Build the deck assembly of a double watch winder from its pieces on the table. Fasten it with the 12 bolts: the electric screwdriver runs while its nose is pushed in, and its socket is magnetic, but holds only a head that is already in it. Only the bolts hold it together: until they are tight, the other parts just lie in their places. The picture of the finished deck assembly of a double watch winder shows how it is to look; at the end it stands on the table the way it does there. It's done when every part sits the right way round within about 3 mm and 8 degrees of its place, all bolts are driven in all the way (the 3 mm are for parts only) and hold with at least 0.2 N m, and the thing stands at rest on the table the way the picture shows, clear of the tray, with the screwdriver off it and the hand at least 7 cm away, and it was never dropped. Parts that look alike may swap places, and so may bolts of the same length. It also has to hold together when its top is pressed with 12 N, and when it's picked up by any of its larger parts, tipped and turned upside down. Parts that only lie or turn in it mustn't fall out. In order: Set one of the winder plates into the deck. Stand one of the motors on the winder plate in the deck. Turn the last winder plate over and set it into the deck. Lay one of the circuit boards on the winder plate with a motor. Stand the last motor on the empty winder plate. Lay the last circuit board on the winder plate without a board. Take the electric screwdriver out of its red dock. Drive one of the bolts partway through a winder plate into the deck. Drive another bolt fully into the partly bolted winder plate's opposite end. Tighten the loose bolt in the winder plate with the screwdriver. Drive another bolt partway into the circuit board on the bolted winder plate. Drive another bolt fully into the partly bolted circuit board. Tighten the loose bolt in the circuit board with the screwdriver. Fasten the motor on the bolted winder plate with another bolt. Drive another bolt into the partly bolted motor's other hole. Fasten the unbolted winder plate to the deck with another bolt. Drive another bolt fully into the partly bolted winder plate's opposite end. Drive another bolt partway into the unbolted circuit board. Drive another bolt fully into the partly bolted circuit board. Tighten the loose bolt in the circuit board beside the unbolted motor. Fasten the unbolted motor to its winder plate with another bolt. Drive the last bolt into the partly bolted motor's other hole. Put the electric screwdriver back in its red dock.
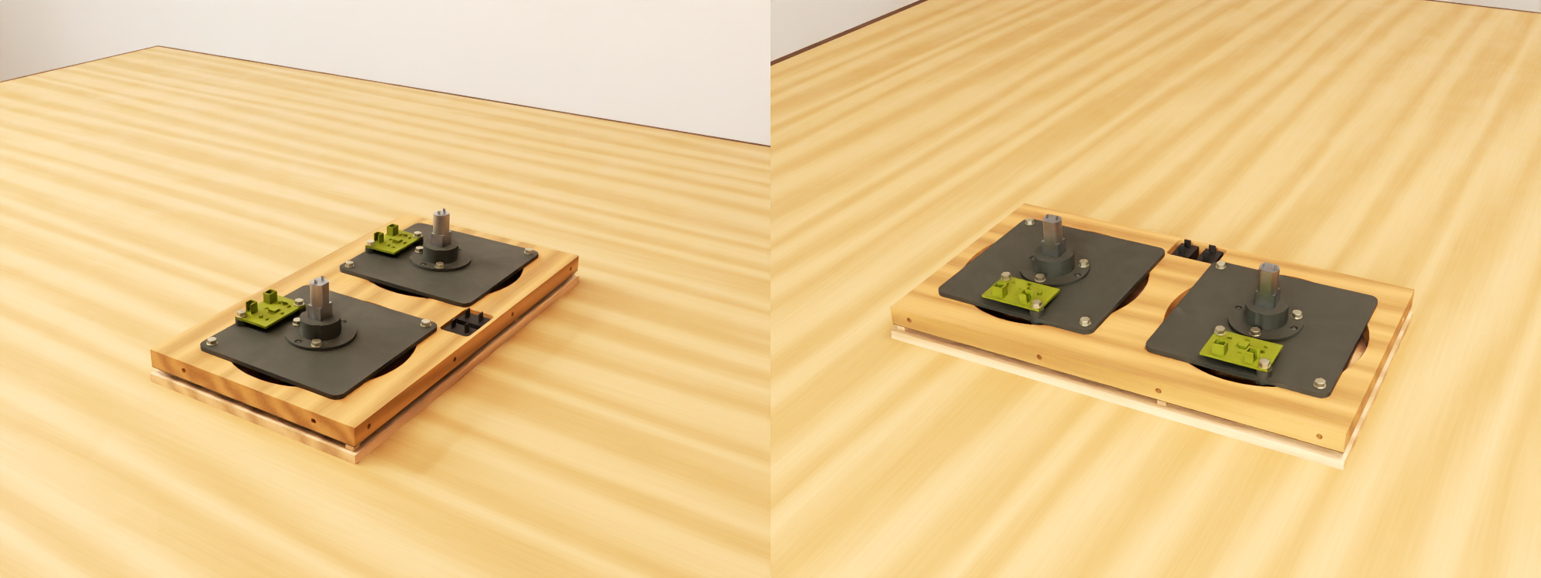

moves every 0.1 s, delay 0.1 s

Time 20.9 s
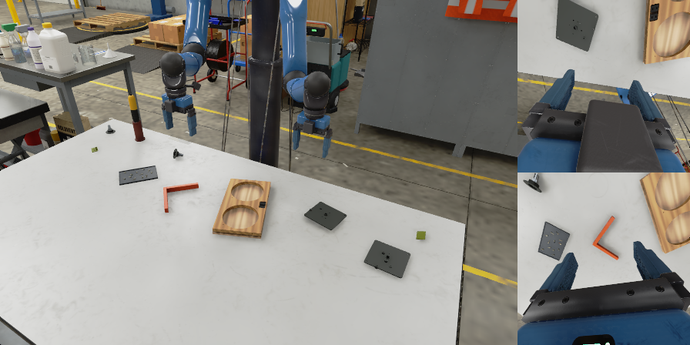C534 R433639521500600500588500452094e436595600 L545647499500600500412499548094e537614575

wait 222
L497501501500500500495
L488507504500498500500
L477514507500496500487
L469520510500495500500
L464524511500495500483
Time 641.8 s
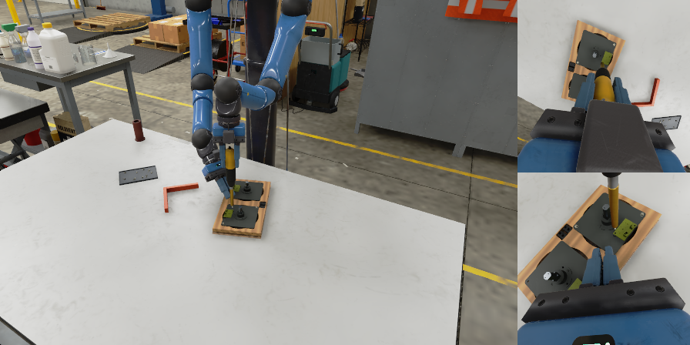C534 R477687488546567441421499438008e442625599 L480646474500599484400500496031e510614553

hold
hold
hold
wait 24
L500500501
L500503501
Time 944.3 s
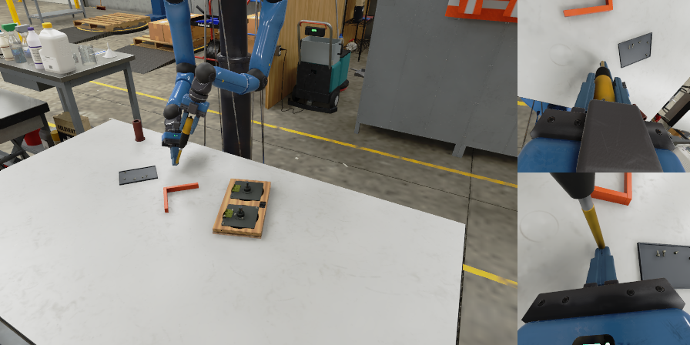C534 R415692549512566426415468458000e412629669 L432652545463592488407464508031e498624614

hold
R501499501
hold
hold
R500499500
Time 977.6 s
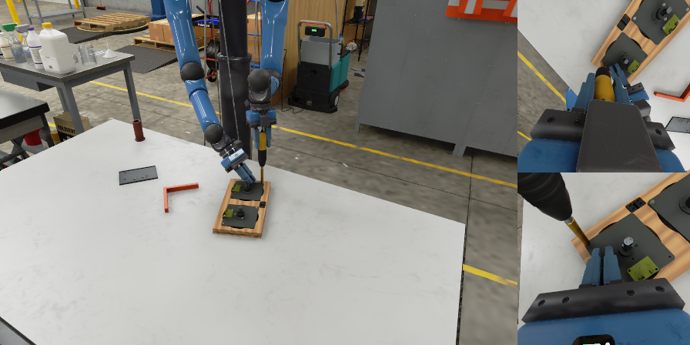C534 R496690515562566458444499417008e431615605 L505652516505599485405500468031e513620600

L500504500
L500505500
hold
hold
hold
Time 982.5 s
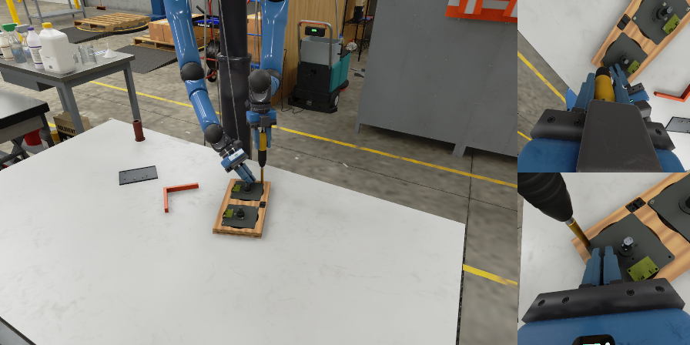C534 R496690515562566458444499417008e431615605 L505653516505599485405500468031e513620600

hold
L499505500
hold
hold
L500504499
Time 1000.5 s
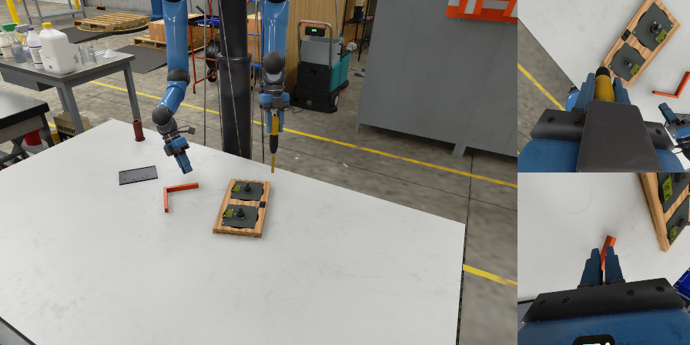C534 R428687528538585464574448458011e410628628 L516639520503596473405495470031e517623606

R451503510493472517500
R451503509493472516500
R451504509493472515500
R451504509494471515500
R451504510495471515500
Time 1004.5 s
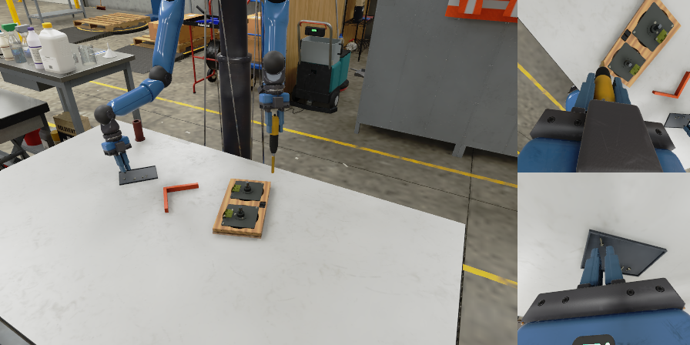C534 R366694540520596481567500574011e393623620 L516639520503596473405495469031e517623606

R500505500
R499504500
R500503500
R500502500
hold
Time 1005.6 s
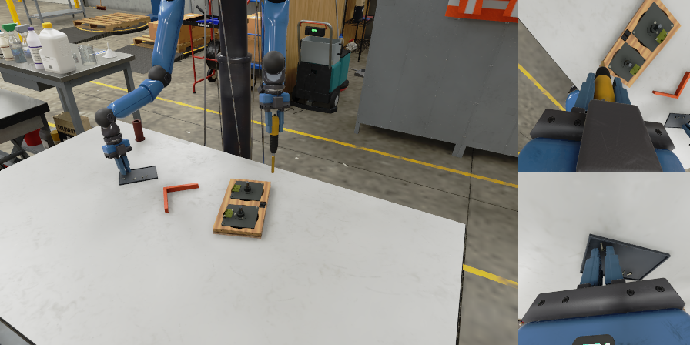C534 R366697540520596482566500575007e393622619 L516639520503596473405495469031e517623606

hold
hold
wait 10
R500498500
R501490500500498500500
R504483499500493500500
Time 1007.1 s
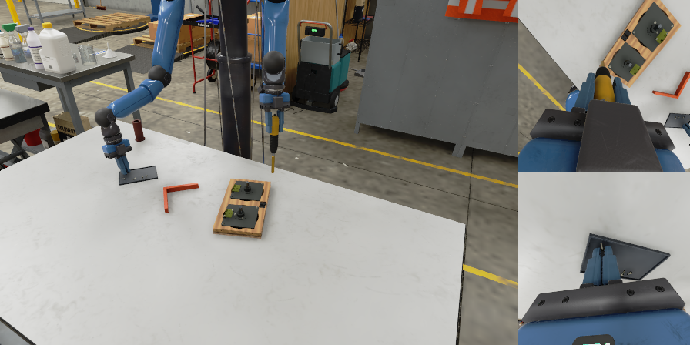C534 R366696540521596482566500575006e393622619 L516639520503596473405495469031e517623606

R509488496500481500500
R514497494500471500500
R513504495500474500500
R509506497500482500500
R505508498500490499500
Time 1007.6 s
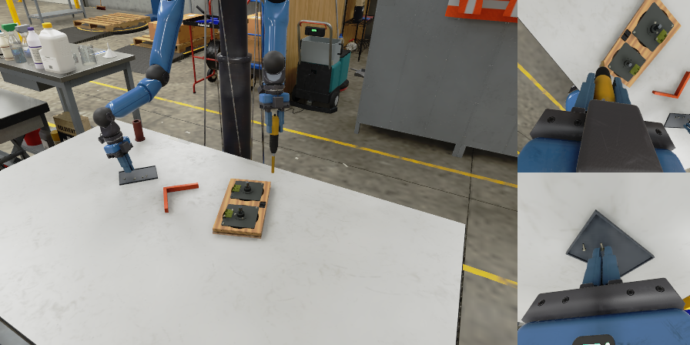C534 R372694538526596492530500595006e392619613 L516639520503596473405495469031e517623606

R502509500
R500506501500500500500
hold
hold
hold
hold
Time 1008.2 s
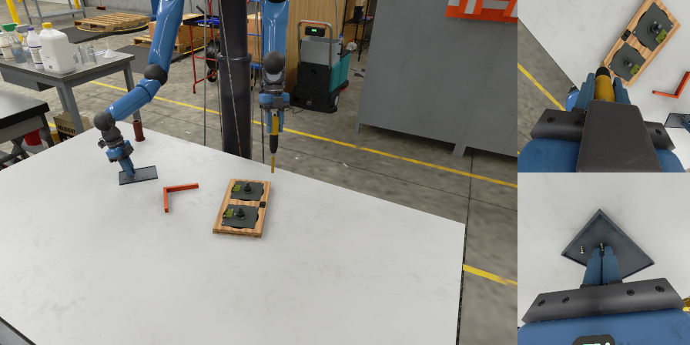C534 R373697537527596492528500596006e391618611 L516639520503596473405495469031e517623606

hold
hold
R500500501500500500505
hold
hold
R500499500
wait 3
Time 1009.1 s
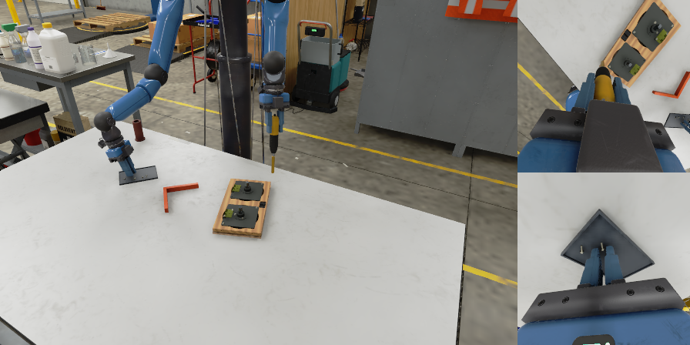C534 R373697537527596493528500596011e391618611 L516639520503596473405495469031e517623606

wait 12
R500498501500501500500
R499489501502506500500
R498481501504514501500
R498486500507526502500
R497496501511538501500
R497499501512543501500
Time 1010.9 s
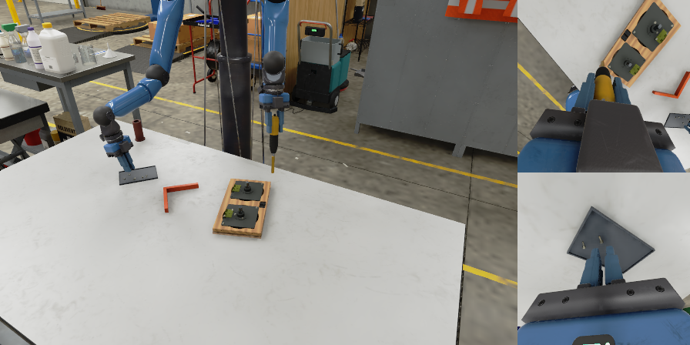C534 R372691538523597493549495587011e392620613 L516639520503596473405495469031e517623606

R497500501511544502503
R497501502510545503500
R496500503510545503500
R496499503509545503500
R496500502507545504496
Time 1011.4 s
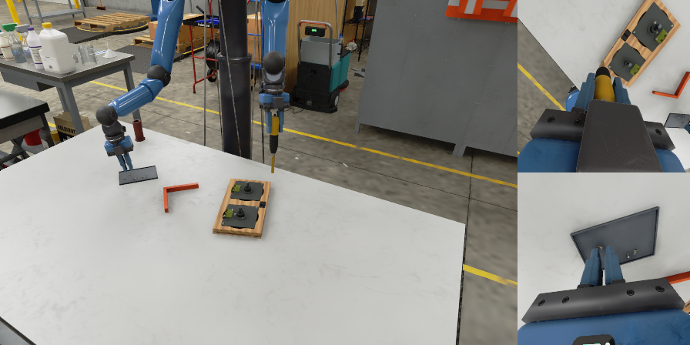C534 R370692539514599497599486510014e394620612 L516639520503596473405495469031e517623606

R497500501506545504500
R497499501506545504500
R497499501505545504500
R496499501504545505500
R496499502503546506500
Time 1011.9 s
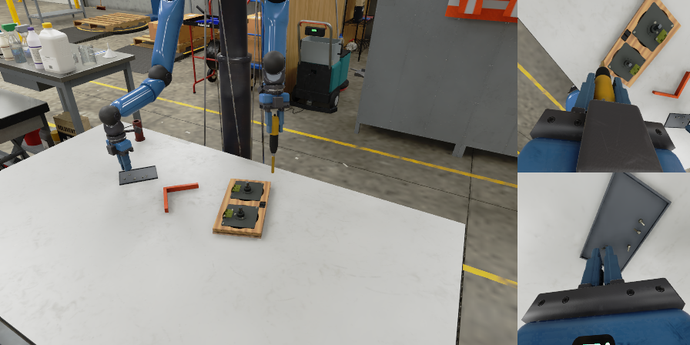C534 R368692539506600500578496437008e395620612 L516639520503596473405495469031e517623606

R497499502502546506500
R497500502501545506500
R496500501500545506500
R496500502499544506500
R497500502498540506500
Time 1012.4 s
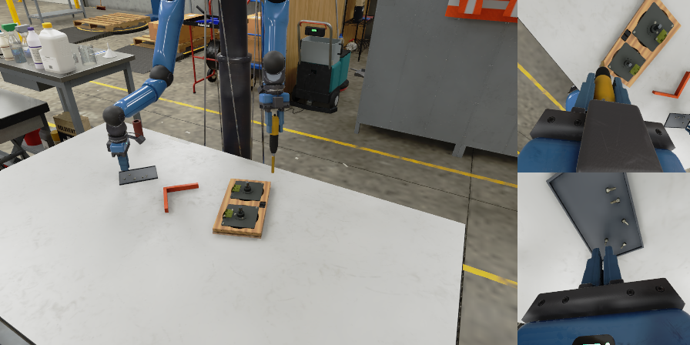C534 R366691540495600503501503400008e397620612 L516639520503596473405495469031e517623606

R498503501499528504500
R499506501500517502500
R500504501500508501500
hold
hold
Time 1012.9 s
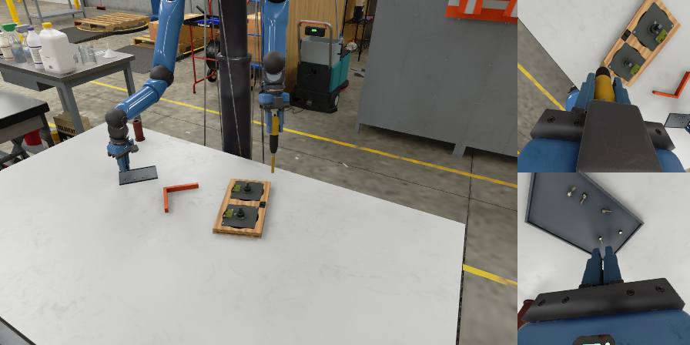C534 R365693540491599505456500410008e397620611 L516639520503596473405495469031e517623606

hold
hold
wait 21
R500502500499497500500
R500504499499492500500
R499505499500491500500
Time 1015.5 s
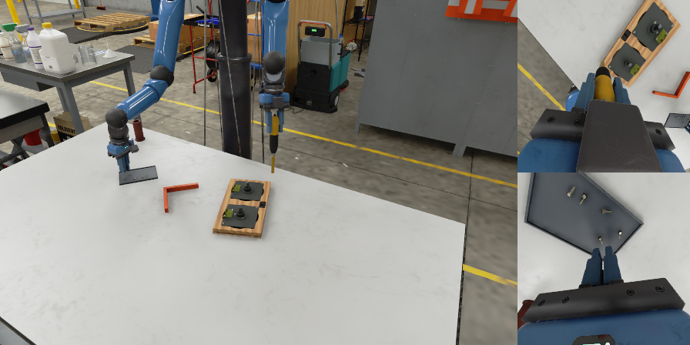C534 R365694540490599504459499409008e397620612 L516639520503596473405495469031e517623606

R499504500500492500500
R499504500500494500500
R500505500500496500500
R500505501
R500504501
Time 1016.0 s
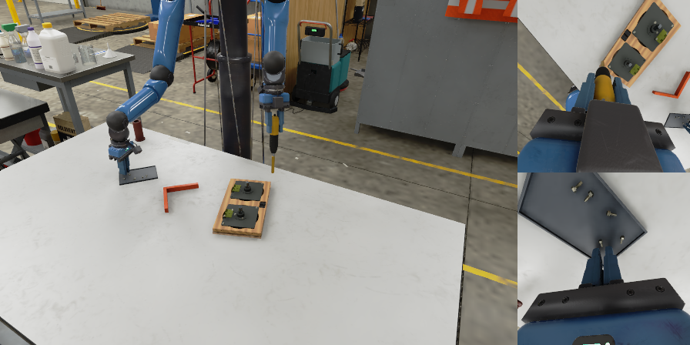C534 R365697540490599503470500405008e397620611 L516639520503596473405495469031e517623606

R500503501
R500502500
hold
hold
R500500500500500500492
hold
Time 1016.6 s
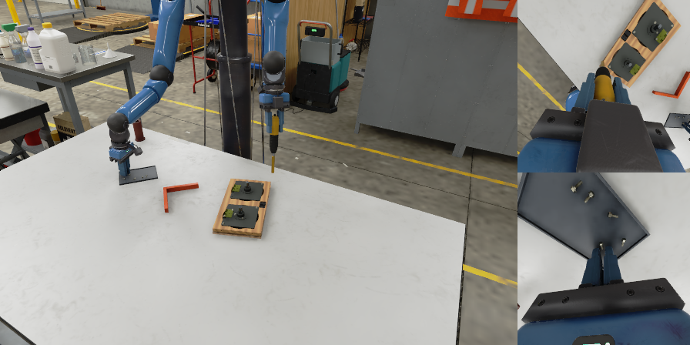C534 R365698540490599503470500404008e397620611 L516639520503596473405495469031e517623606

hold
hold
hold
hold
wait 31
R501496501 L495499502500501501500
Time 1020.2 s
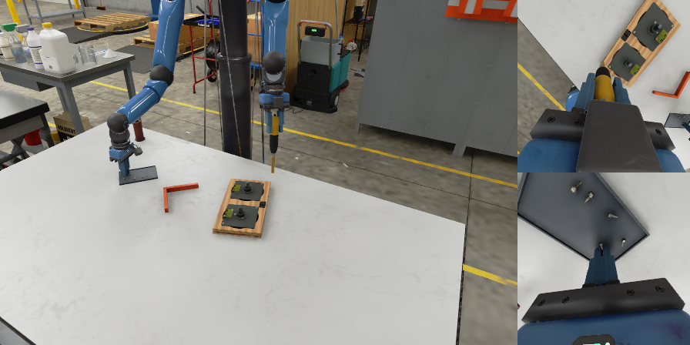C534 R365698540490599503470500404002e397620611 L516639520503596473405495469031e517623606

R503486501500499499500 L481500507500503504500
R510481502500498494500 L466500511501505506500
R525487505499497487500 L455500514501508508500
R537496507498496481500 L449501515501509510500
R543499507498495478500 L448502516502509511500
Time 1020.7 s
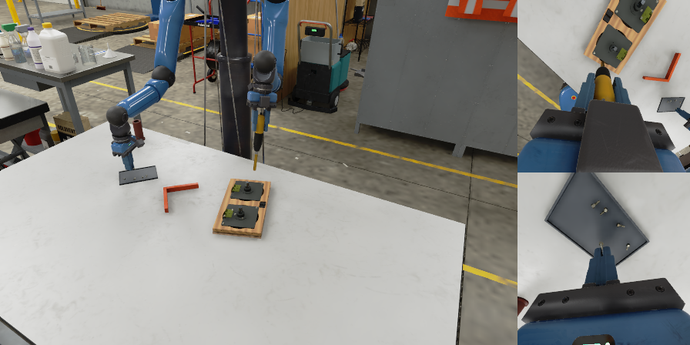C534 R375692542507600501475503403002e398622615 L496640526488596475403483480031e514624609

R546499507497495477500 L447502516502509511500
R546498507496495477500 L448502516501509511500
R544497508496496477500 L448502516501509511500
R543497507495496477500 L448502517502509510500
R542497507494496478500 L448501516502509510500
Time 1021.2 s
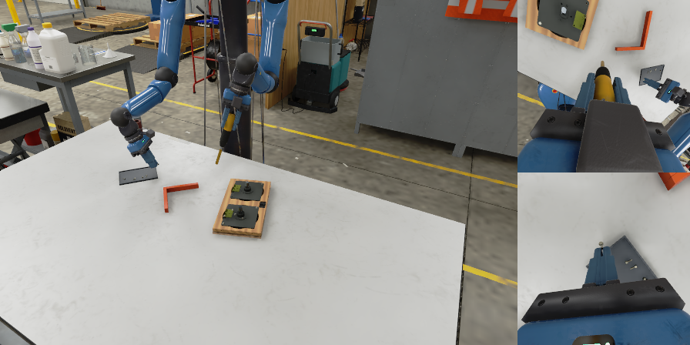C534 R398691545544590497485505401002e399624620 L470642534468593481406466494031e510625613

R540496507494496479500 L449501515501509511500
R533498505495497483500 L452502514501508510500
R521505504497499489500 L459506513501507508500
R510508502498500494500 L468509509501505506500
L479512505500502504500
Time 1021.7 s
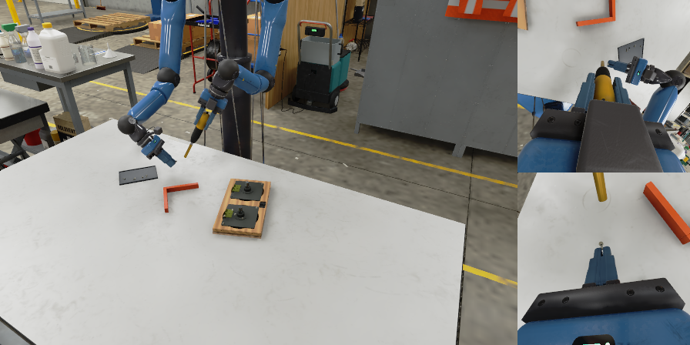C534 R415692548569572493491500400002e401625623 L443645542450586490413451507031e505625614

L488512502
L494509501
R501500501 L497505500
L497504500
L497504500
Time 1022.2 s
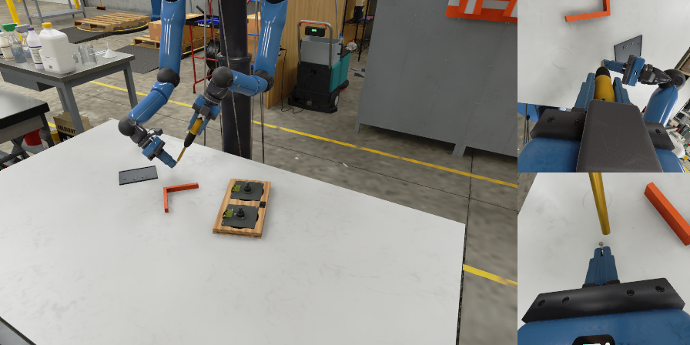C534 R415692548569572493491499400002e401625623 L439650542449585490414450507031e505626616

L498503500
L498502501
R500499500 L499502501
L500501500
hold
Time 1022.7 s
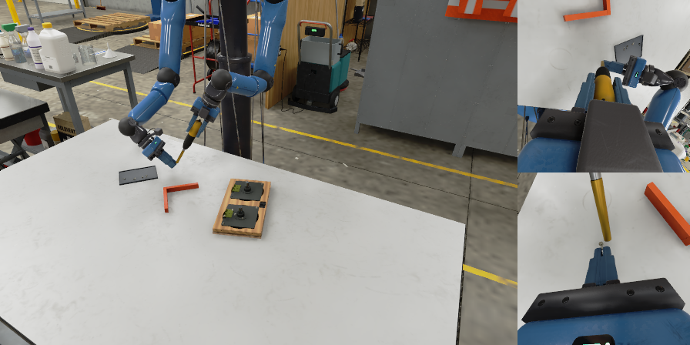C534 R415692548569572493491499400002e401625623 L438652542449585490414450507031e504626616

hold
hold
hold
hold
hold
L500499501
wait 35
L500498501
L500497505
L501497510
L500499509
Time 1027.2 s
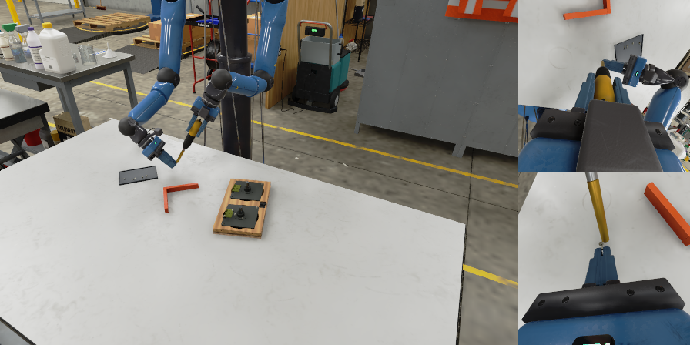C534 R415692548569572493491499400002e401625623 L438652544449585489414450507031e505626617

L499501504
L498501501
L499501500
hold
L500500502
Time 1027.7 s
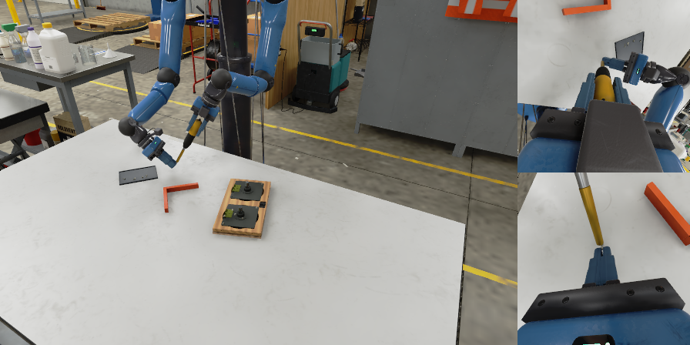C534 R415693548569572493491499400002e401625623 L438653545449585490414450507031e505626618

L501500502
L502501500
L501501498
L499500497
L497499498
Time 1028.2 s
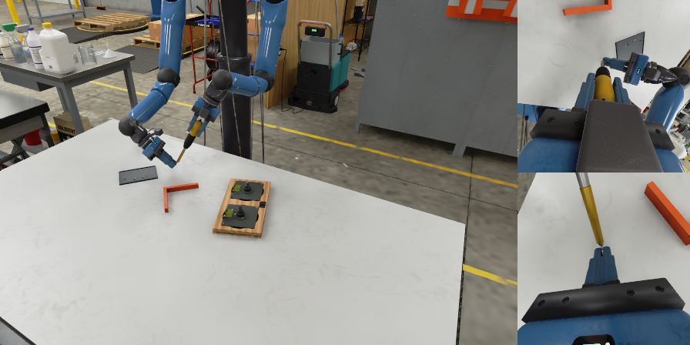C534 R415693548569572493491499400002e401625623 L438653545449585490414450507031e505626618

L496498500
L497498503500500501500
L499499504
L500500503
R501499500501499500500 L501500501
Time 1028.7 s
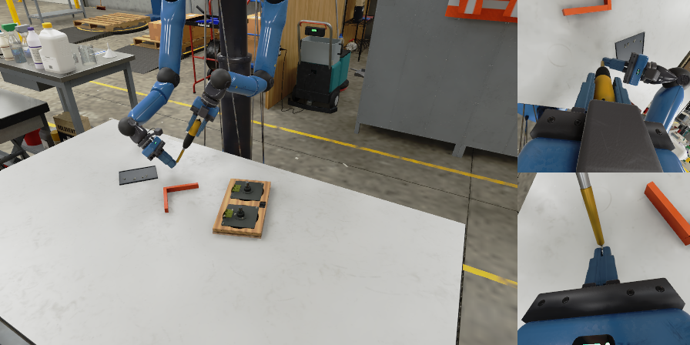C534 R415693548569572493491499400002e401625623 L438653545449586489414450507031e505626618

R501499500504494499500 L500500500
R500499499506488499500
R500500499508486499500 L498500499
R501500500508487499500
R501499501502497500500
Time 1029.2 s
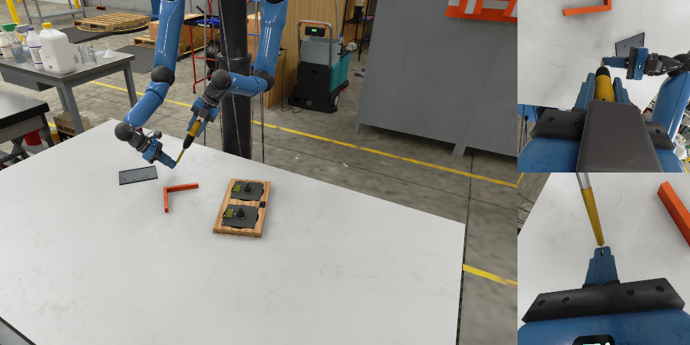C534 R415693548569571512508510401002e398620612 L438654545449586489414450507031e505626618

R500498501494509501500 L500499501
R500498502491516500500 L500499503
R501498502490517500500
R501499501490516500500
R500499500490516500500
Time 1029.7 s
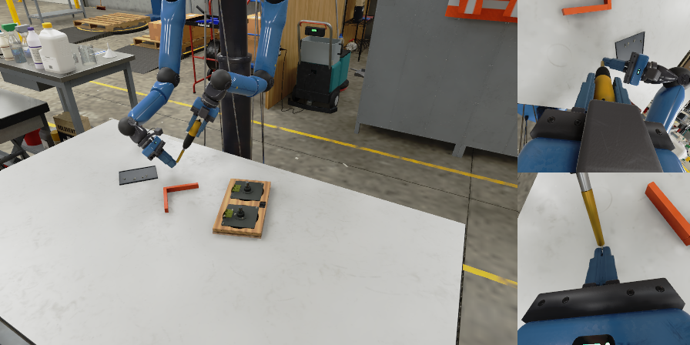C534 R415692548568572487485496401001e402627627 L438653545449586490414450507031e505626618

R500500499490517501500
R501500499491517501500
R501499500491516500500
R500499501490516500500
R500499501490516500500
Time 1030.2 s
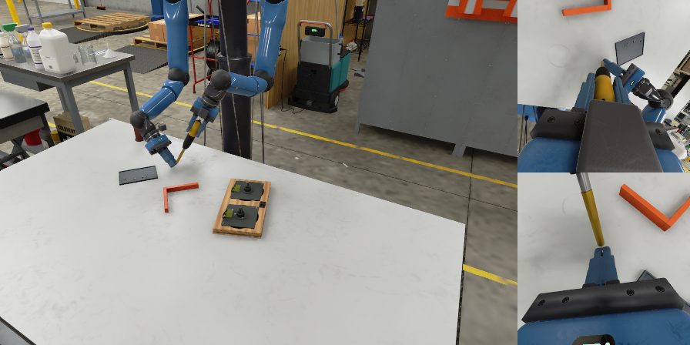C534 R415692548558567454456479413001e409631646 L437653545449586490414450507031e505626618

R501499500490516501500
R501500500490516501500 L501499501
R501500500490517500500
R500500500490517500500
R500499501491516501500
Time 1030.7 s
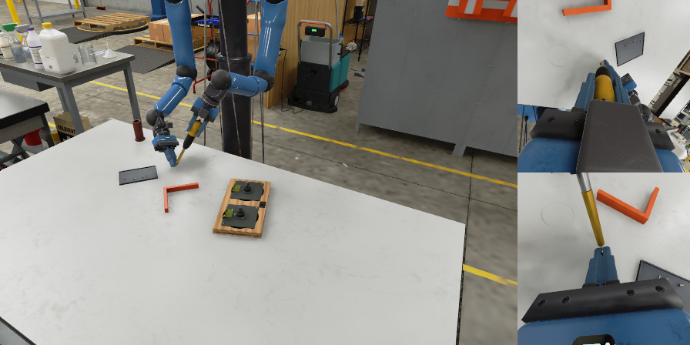C534 R415692548538556427432464436001e415630662 L438653545449585489414450507031e505626618

R500499501491516501500
R500499500490516501500
R500500500494510501500
R500500500498503500500
hold
